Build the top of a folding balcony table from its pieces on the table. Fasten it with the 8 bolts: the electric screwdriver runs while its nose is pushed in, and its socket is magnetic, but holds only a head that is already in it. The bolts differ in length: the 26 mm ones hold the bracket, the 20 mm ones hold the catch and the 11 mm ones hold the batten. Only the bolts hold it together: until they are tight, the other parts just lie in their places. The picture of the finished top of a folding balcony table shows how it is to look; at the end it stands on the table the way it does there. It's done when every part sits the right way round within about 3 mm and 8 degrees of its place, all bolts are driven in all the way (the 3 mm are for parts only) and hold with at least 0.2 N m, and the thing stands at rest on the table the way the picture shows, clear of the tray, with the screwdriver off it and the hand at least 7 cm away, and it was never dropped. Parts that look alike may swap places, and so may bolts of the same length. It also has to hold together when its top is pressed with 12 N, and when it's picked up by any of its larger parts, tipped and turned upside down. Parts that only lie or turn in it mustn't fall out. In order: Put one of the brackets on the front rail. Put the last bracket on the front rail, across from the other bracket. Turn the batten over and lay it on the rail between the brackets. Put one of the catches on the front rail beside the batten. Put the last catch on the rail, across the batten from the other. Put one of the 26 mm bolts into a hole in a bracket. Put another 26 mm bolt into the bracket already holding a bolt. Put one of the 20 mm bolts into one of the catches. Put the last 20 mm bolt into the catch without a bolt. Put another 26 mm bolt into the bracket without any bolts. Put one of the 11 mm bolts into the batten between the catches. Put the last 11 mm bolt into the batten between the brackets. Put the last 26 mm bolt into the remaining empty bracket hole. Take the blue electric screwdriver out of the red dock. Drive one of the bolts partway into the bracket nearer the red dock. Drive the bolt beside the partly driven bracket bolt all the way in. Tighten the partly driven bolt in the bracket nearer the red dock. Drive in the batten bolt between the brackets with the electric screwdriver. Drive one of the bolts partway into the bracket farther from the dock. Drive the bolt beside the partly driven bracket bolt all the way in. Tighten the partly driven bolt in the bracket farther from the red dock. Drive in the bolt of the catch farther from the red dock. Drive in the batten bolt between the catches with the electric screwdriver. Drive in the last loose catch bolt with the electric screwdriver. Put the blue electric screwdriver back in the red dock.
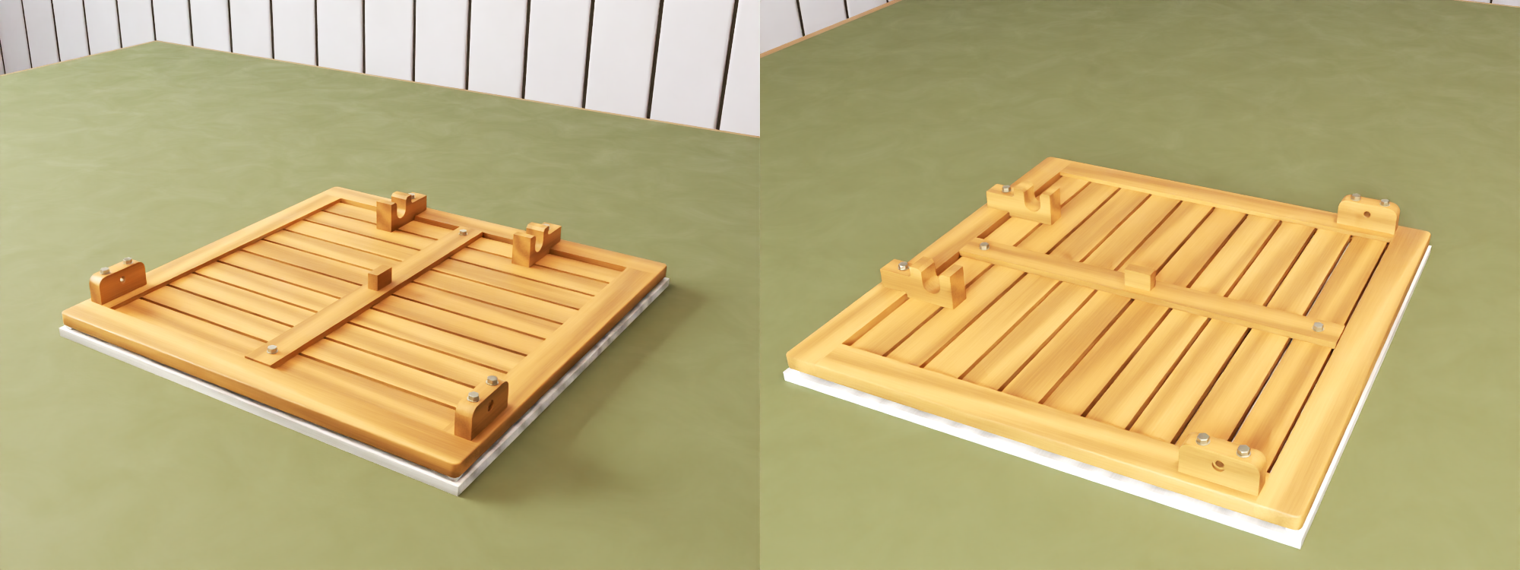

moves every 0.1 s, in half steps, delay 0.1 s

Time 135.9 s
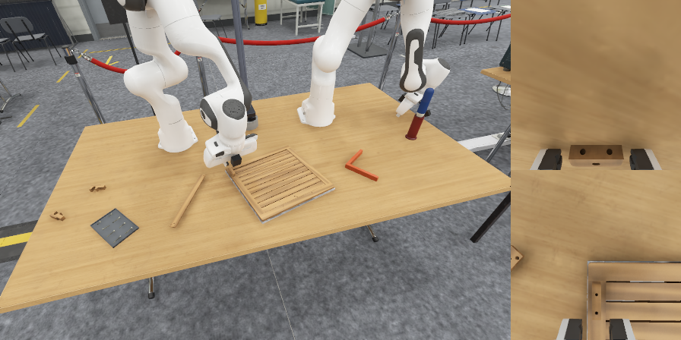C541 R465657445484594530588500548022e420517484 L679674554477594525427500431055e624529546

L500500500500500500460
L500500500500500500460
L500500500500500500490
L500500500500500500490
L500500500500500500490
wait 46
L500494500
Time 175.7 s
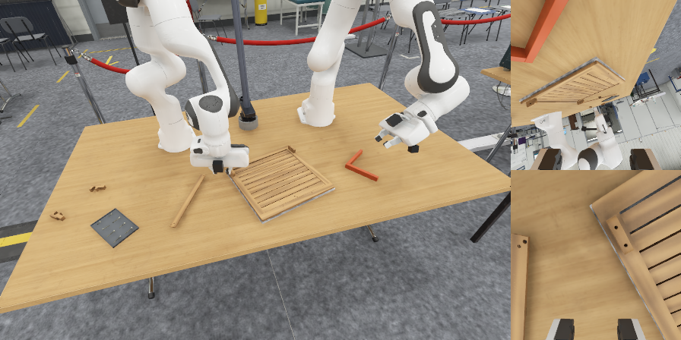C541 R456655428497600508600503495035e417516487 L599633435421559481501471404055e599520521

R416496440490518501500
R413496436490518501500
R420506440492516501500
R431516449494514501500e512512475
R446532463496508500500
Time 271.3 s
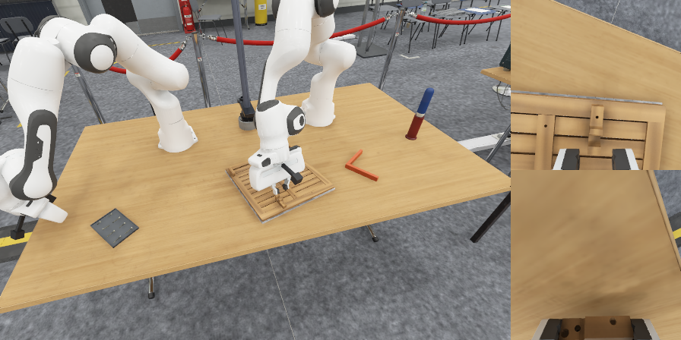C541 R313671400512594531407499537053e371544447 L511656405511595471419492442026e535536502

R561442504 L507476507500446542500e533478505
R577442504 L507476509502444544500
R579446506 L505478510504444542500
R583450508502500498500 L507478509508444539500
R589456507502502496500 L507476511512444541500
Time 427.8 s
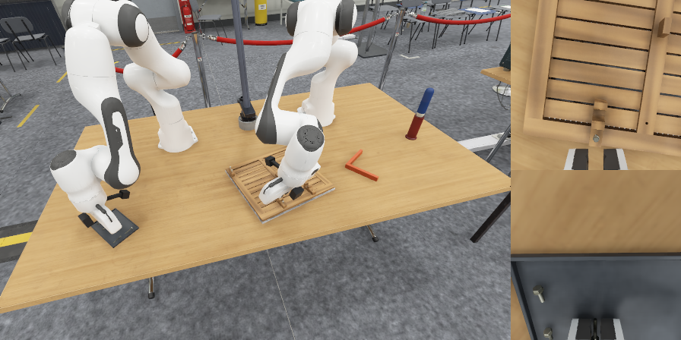C541 R362674388500600500578500438007e394533451 L511657402481595526581500559012e546545487

R500502500
hold
hold
R498500500
hold
hold
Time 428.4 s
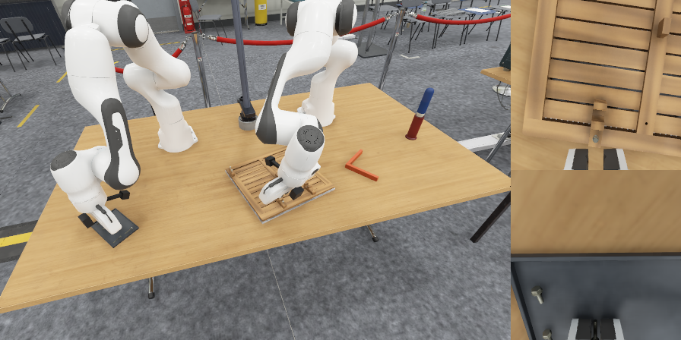C541 R362674388500600499578500438007e394534451 L511657402481594526581500559012e546545487

hold
hold
hold
hold
R500500500500500500493
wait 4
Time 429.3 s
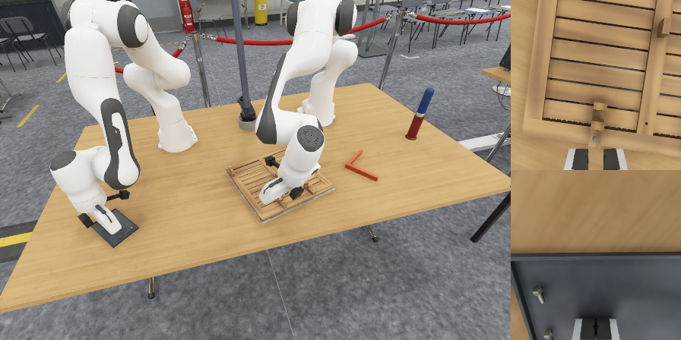C541 R361674388500600499578500438002e394534451 L511657402481594526581500559012e546545487

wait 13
R504496502 L496496502502496502500
R508486503 L490490505505488508500
R514470503 L483480510508476515500
R519456504500498500500 L476472517513464525500
R533450509500490496500 L466462521515454533500
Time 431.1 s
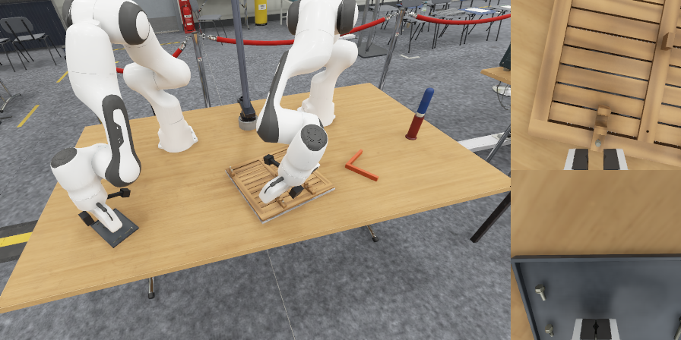C541 R363671388500600499578500438002e395531453 L510655403473592527575502566012e548544487

R552456513499478492500 L462456524518448536500
R574466515499464486500 L459452528520444538500
R594478519498452482500 L459454528520442540500
R603482524496446478500 L459456528520446540500
R605484524492444479500 L460462524518450536500
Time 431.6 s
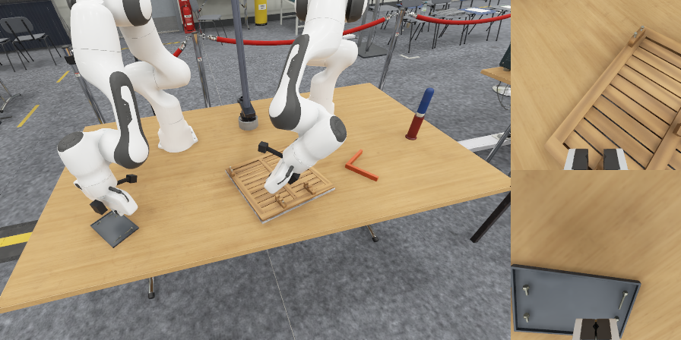C541 R379661392508600499591492459002e396523464 L500644410435574518535507594012e555535493

R601484522490446479500 L460476520515460529500
R599488522490448479500 L457496514510474519500
R597490522488450479500 L461512508505486512500
R598488518484448480500 L468516503
R602486520482448478500 L480514500
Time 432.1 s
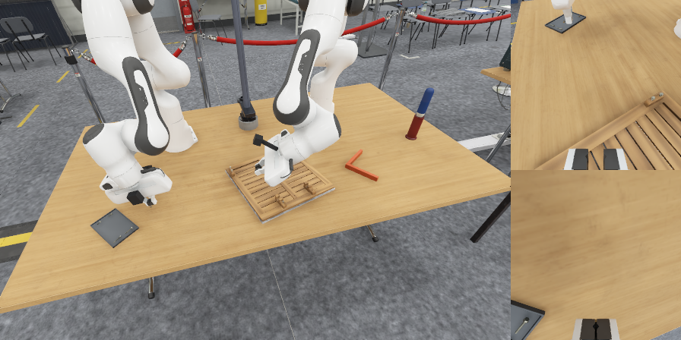C541 R405658397527596498596474508002e397519471 L489640414417556502503500600012e556532496

R603486522480448478500
R603486522480450478500
R599488522478452480500
R597488520476454480500
R599488522474454481500
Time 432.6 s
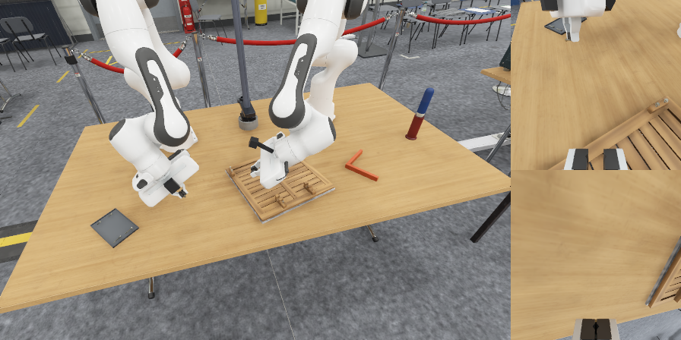C541 R432654403545590498575464555002e401518473 L487642414417556502503500600012e555533495

R603486522472452479500
R603484524468452479500
R603484524466454479500
R607484521466456479500
R604486520466458479500
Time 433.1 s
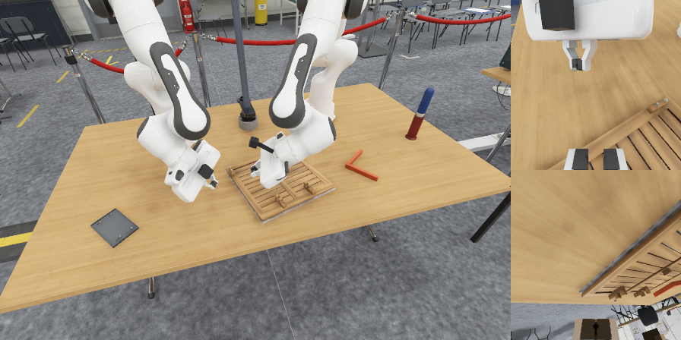C541 R458650409560580497538474589002e405518473 L487642414417556502503500600012e555533495

R596488518466462479500
R578490516470470483500
R555492511477478488500
R533494507485486491500
R514498503
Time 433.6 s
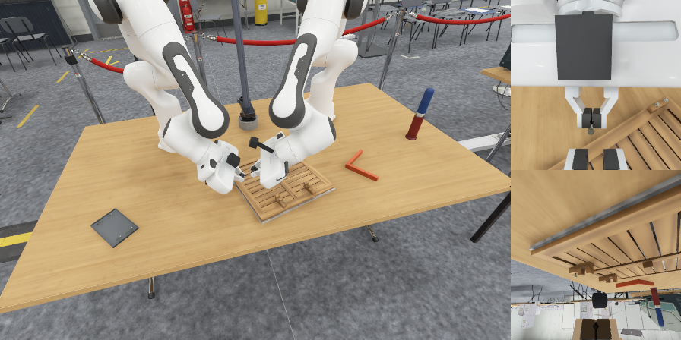C541 R481647413572569497505498600002e409521470 L487642414417556502503500600012e555533495

hold
hold
hold
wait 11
L498502500
L496502500
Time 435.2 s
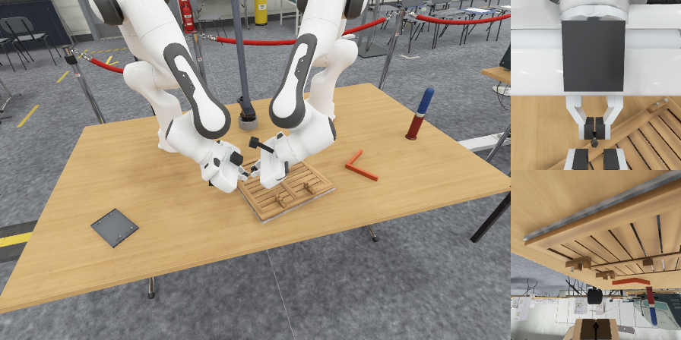C541 R483647414574568497503500600002e409521470 L487642414417556502503500600012e555533495

L494502499
L492502499
L490504499
L490504501
L492504499e490504499
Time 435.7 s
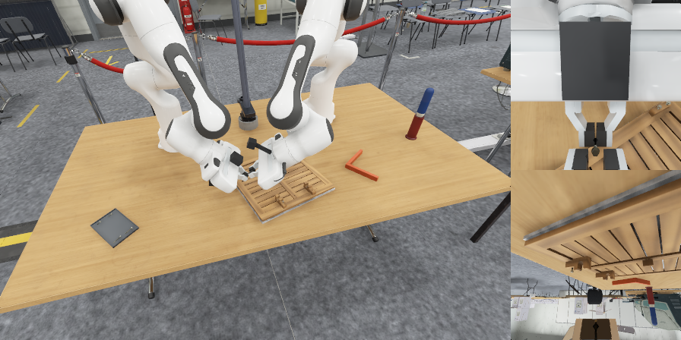C541 R483647414574568497503500600002e409521470 L485643414417556502503500600012e555534494

L494502499
L494502501
hold
L500502500
hold
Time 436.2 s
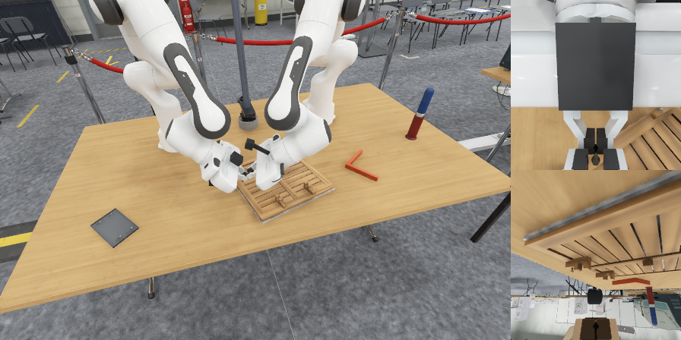C541 R483647414574568497503500600002e409521470 L483643414417556502503500600012e553534494

L500500500500500500488
hold
hold
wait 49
R500500500500500500515
R500500500500500500507
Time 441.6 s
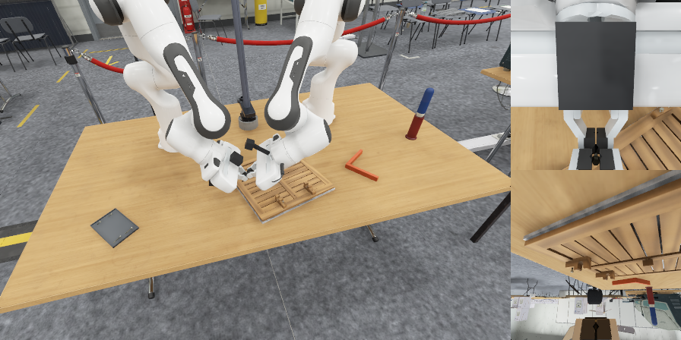C541 R483647414574568497503500600002e409521470 L483643414417556502503500600006e553534494

hold
hold
hold
R494498501
R484496500 L502500500
R465496495498496502500 L512502501498506496500
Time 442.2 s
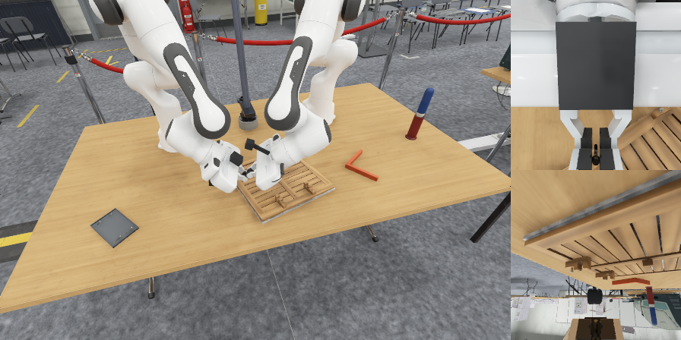C541 R482647414574568498503500600007e409521470 L483643414417556502503500600006e553534494

R447496493497492506500 L528504501495516490500
R426500483493486513500 L553508503492526483500
R411506473492478519504 L573510505487536475500
R402510466490474523500 L589512505485544471500
R404510465488472523500 L593512507485546467500
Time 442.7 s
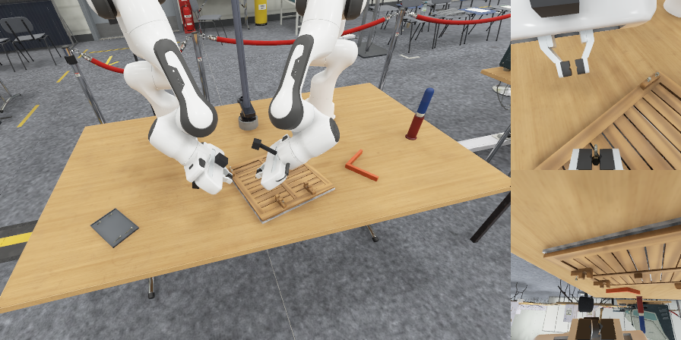C541 R467647410568574502493505600007e405518473 L493645415425565512521505598006e555534494

R402512464486472523500 L601516506484548465500
R400516462486472525500 L605516504484550465500
R400516462488472525500 L611518503482552466500
R404514463488472525500 L609518505482552466500
R402514462486472525500 L595522505485544469500
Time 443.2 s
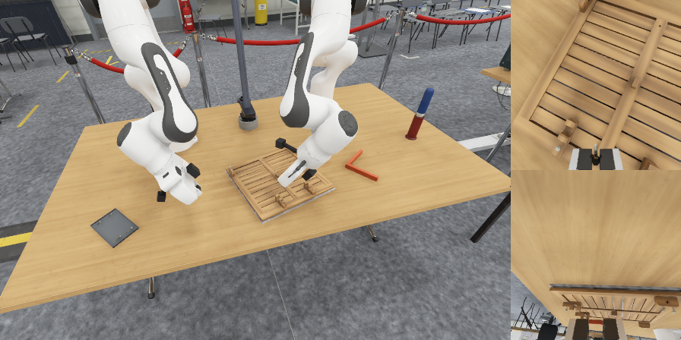C541 R441650401549587509465511593011e400519472 L520649416456586527562507578006e557532495

R399512460486472525500 L574528501489532475500
R397512458488472523500 L550538501494520484500
R399510460488472523500 L530544503497508492500
R399510460486472525500 L518540502
R397510458486472525500 L512528501
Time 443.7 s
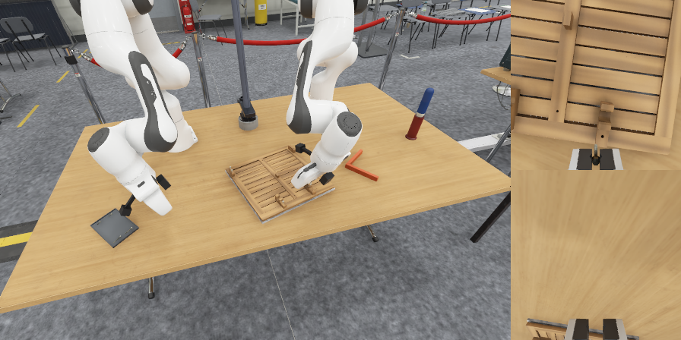C541 R415653391527596509440510579011e396521468 L537656416479594528581500559006e557533494

R399512460486472525500 L506516499
R406512465486472523500
R414518468488476521500
R421528470490482517500
R437542476493488511500
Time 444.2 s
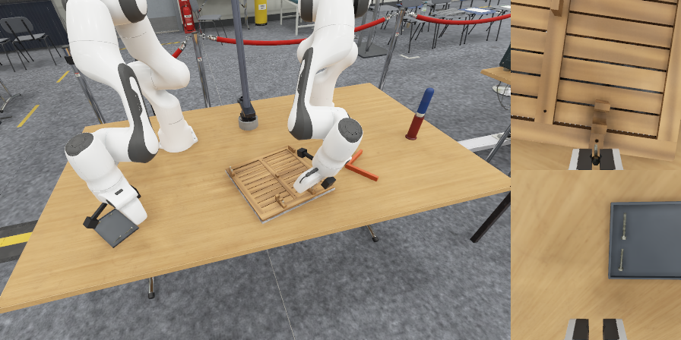C541 R389656381505600502421503561011e392524463 L539660416479594527580500560006e557535492

R456548482
R473544489498500502500
R481534492
R491520495
hold
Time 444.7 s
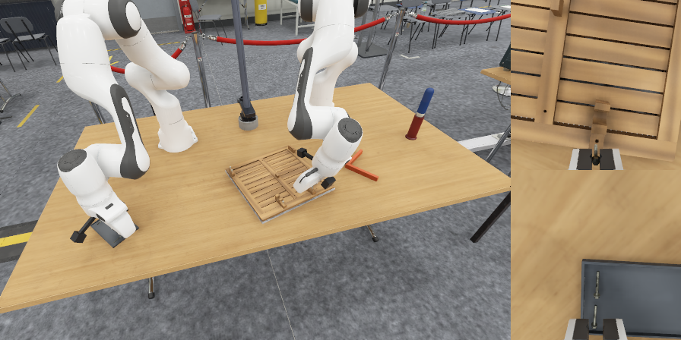C541 R378667377500600499417500556011e388531454 L539660416479594527580500560006e557535492

hold
hold
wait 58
L500502502
L500504502498500498500
L500504504496500498500
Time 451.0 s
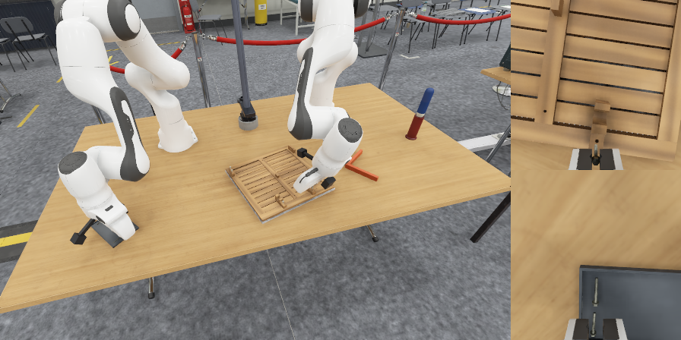C541 R378668377500600499417500556011e388532454 L539661416479594528580500560006e557535492

L498504502496500498500
L500504500
L498506500
R498500500 L500506500
hold
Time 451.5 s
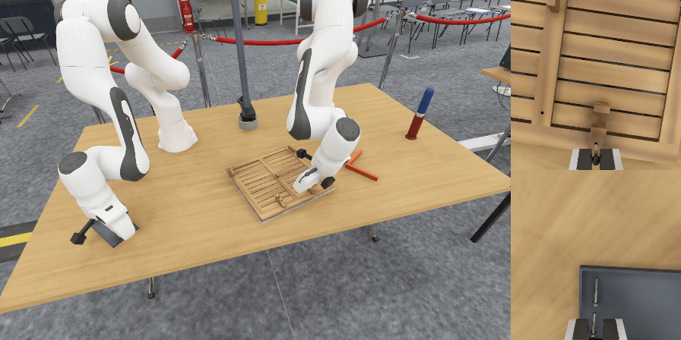C541 R378668377500600499417500556011e388532454 L539662416480595525580501560006e557535493

L500506500
L500508500
L500512500
L500510500
L500510500
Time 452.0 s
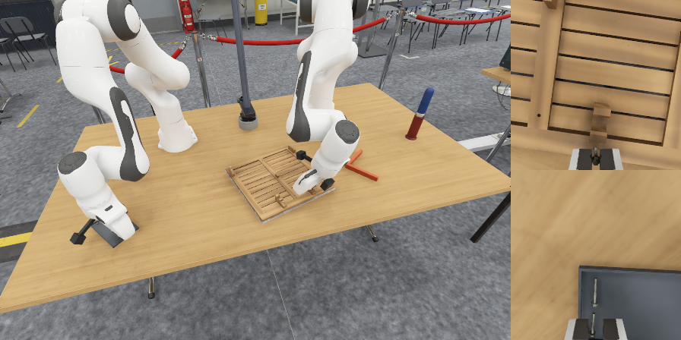C541 R377668377500600499417500556011e388532454 L539664416480595525580501560006e556536492

L500506500
L500506500
L500504500
hold
L500502500
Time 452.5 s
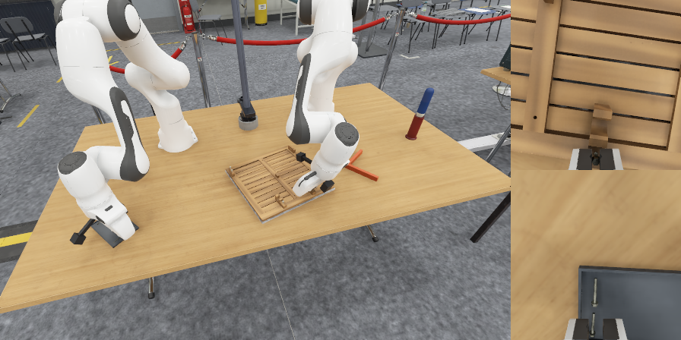C541 R377668377500600499417500556011e388532454 L539665416480595525580501560006e556537491

hold
hold
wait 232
L500502500500500500514
L500502500500500500506
hold
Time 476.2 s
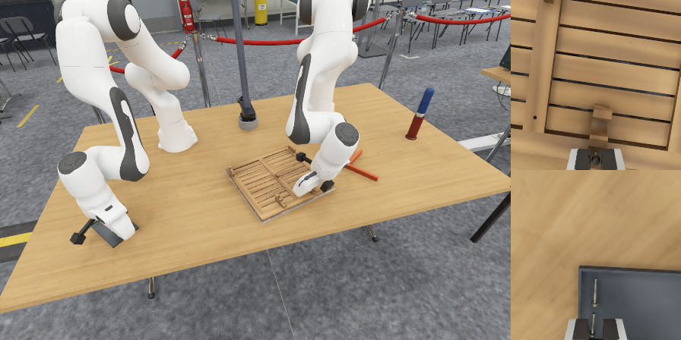C541 R377668377500600499417500556011e388532454 L539666416480595525580501560016e556537491

hold
hold
hold
hold
R502504502498502496500 L500496500
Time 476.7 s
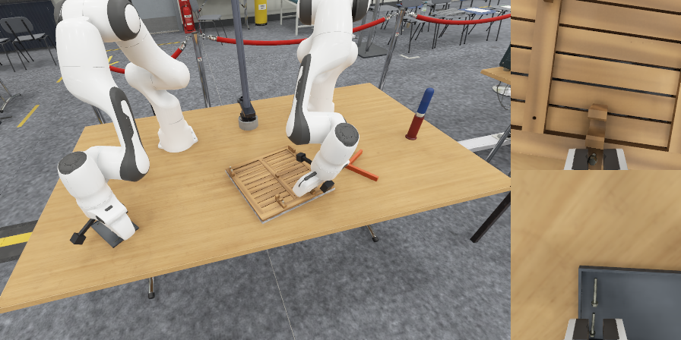C541 R377668377500600499417500556011e388532454 L539666416480595525580501560012e556537491

R502510502495502492500 L500488500
R502518502493504487500 L498474500
R502520500491504487500 L498462500e496480520
R500518500493504491500 L498460498
R500514500495502494500e493508493 L500470500
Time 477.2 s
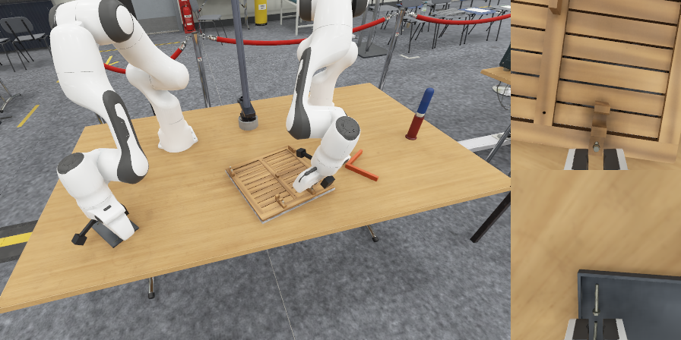C541 R378671377508599493419510558011e384533453 L539660416480595525580501560012e556534493

R500508500 L502486500
R500504500
R500504500
hold
R500502500
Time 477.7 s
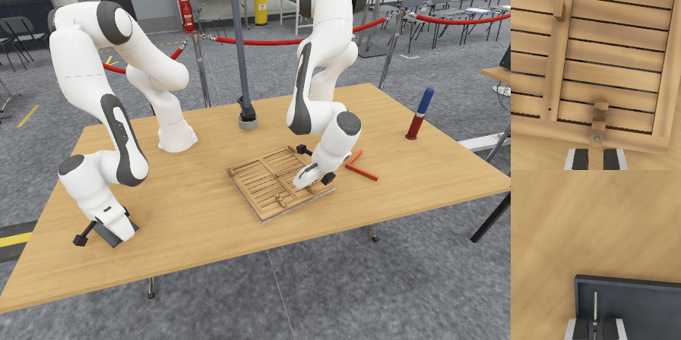C541 R378673377509599492420512559011e383534452 L539657416480595525580501560012e556533495

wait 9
R498500500
hold
R496500502
hold
R496500502
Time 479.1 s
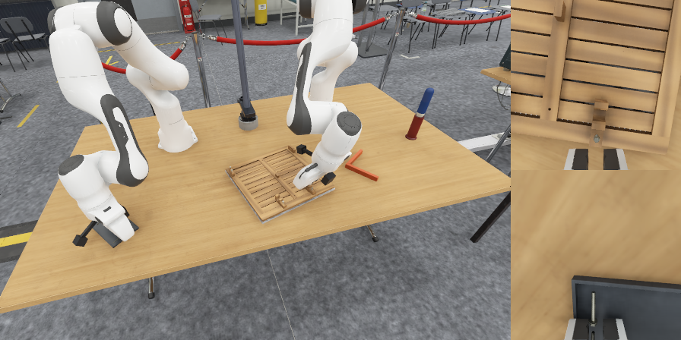C541 R377673378509599492420512559011e382535452 L539657416480595525580501560012e556533495

R496502502
R496500504
R498500502
R498498500
hold
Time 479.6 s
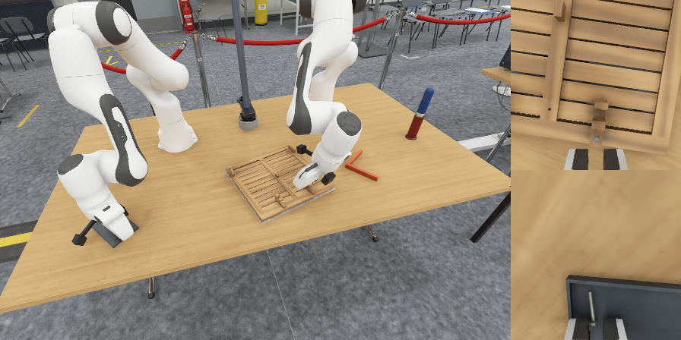C541 R377673378509599492420512559011e382534452 L539657416480595525580501560012e556533495

hold
hold
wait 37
R500500500502500504500
R500500500507500507500
R502500500509500511500
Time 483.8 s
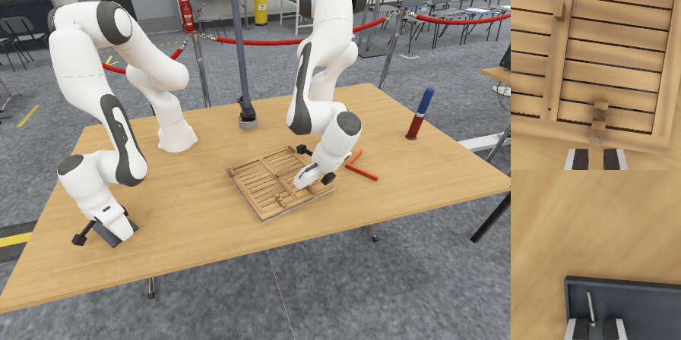C541 R377673378508599493420510559011e383534452 L539657416480595525580501560012e556533495

R500500500509500513500
R500500498507500511500
R500502500
hold
R500502502
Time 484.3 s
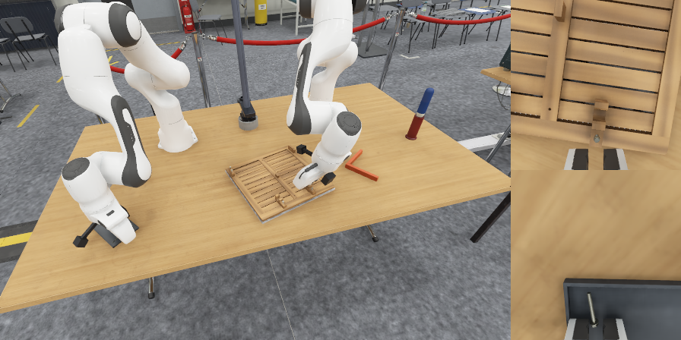C541 R377674378500600499419500559011e389535450 L539657416480595525580501560012e556533495

hold
hold
R500500500
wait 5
R500500500500500500489
hold
hold
hold
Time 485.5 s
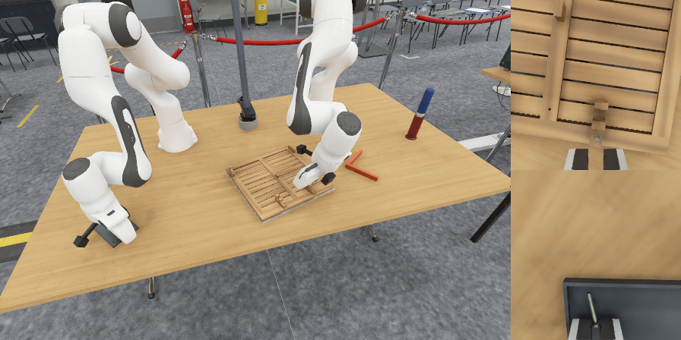C541 R377674378500600499419501559006e389535450 L539657416480595525580501560012e556533495

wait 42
R500498500
R498498504
R497496510
R496498517
R496498519
R496500517
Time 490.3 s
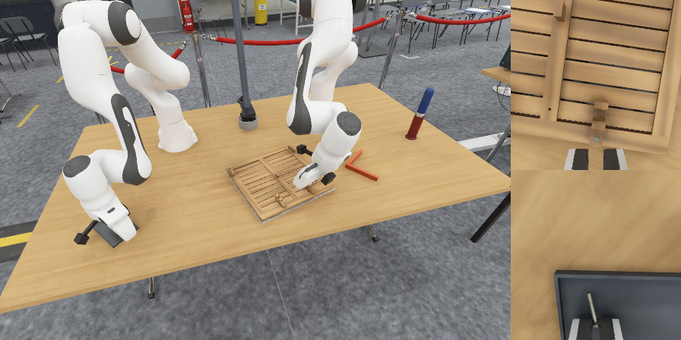C541 R376673381500600499419501559006e389534451 L539657416480595525580501560012e556533495

R495500515
R497502508
hold
R502502500
R502502500
hold
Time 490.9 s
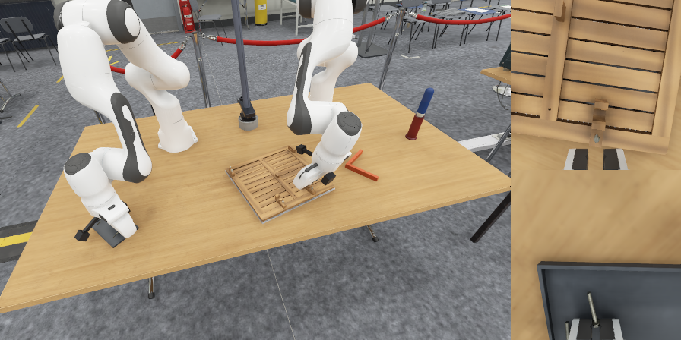C541 R375674383500600499419501559006e388533452 L539657416480595525580501560012e556533495

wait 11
R500500500500500500514
R500500500500500500505
hold
hold
hold
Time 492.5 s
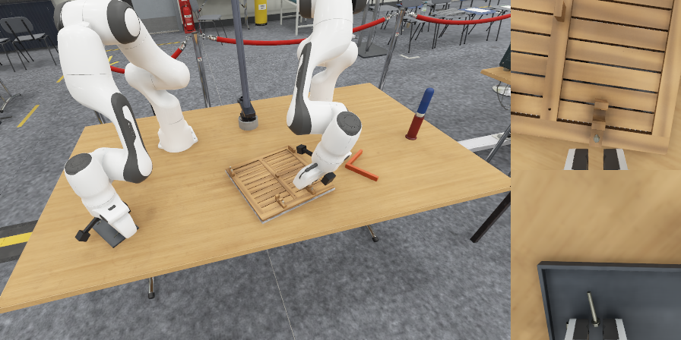C541 R375674383500600499419501559011e388533452 L539657416480595525580501560012e556533495

R500498500
R498494500500498500500
R496488496500494500500
R493482491500488500500
R490478481500480500500
R489478475500476500503
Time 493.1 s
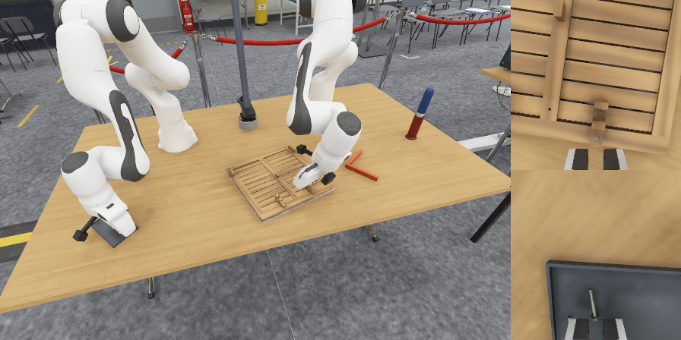C541 R374671382500600499416500554011e388532453 L539657416480595525580501560012e556533495

R490484479500480500500
R493492487500488500500
R495496494500496500495
hold
R500500500500500500500
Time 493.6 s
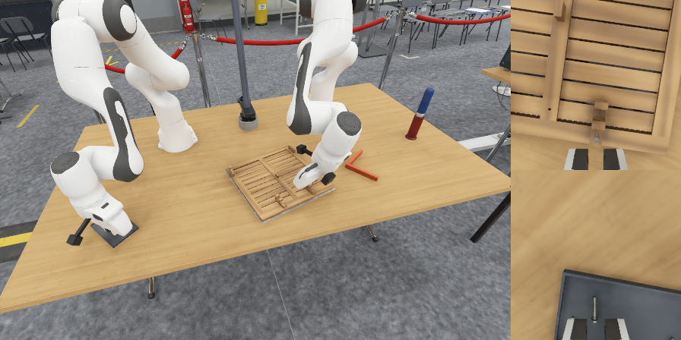C541 R372668378500600499410500543010e386532454 L539657416480595525580501560012e556533495

hold
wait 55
R502502500
R502508500
R502514502
R500520502
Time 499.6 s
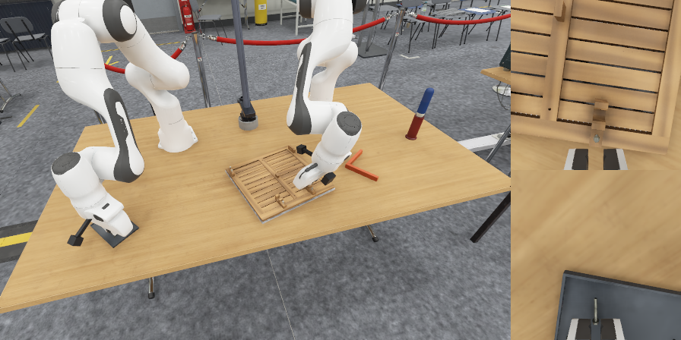C541 R373669378500600499410500543008e386532454 L539657416480595525580501560012e556533495

R500520502
R500518502
R500512500
R500508500
hold
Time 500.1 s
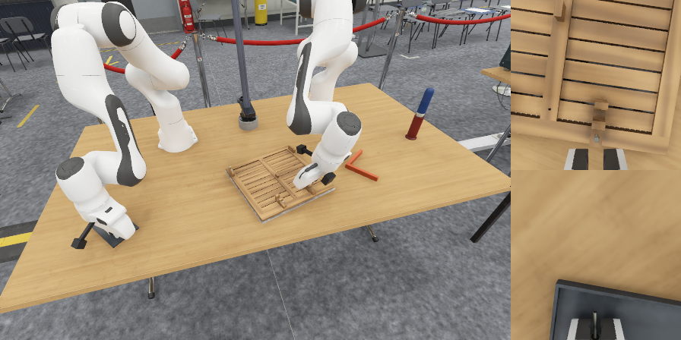C541 R373673378500600499410500543008e385535451 L539657416480595525580501560012e556533495

R502502498
hold
hold
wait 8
R500500500500500500492
hold
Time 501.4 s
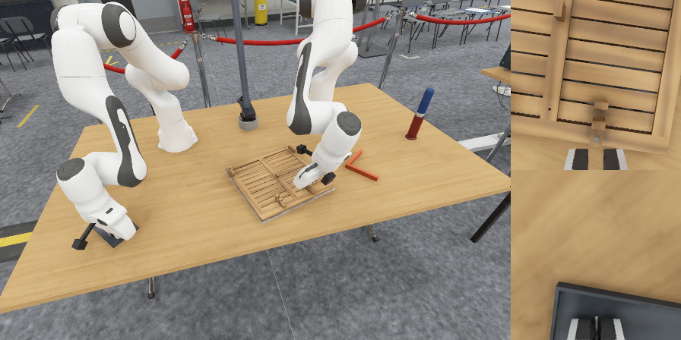C541 R373674378500600499410500543008e385535451 L539657416480595525580501560012e556533495

hold
hold
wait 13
L498498500
R504490502 L486492497503492506500
R509476505 L468484497507482513500
